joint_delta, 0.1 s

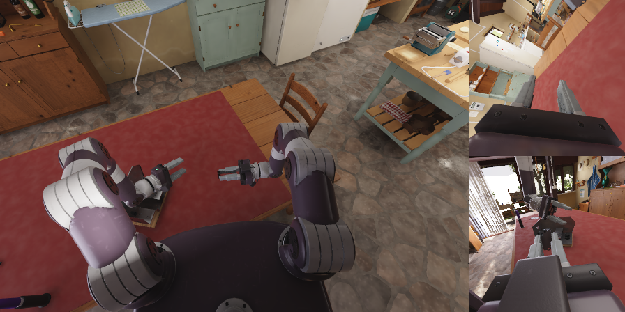R joints 7 78 26 74 -97 -90 1, 402 -8 1014, 0 100 0, 100 0 1, 20. L joints 27 60 41 83 -75 -75 105, 471 164 1006, 63 -73 -27, -42 -2 -91, 45. Torso joints 903. Base. Camera 13 -8 1765, 53 -7 -84, -13 -99 0

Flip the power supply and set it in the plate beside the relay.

R500489502510501500499480 L489568440468359437468501 T494 B500500500
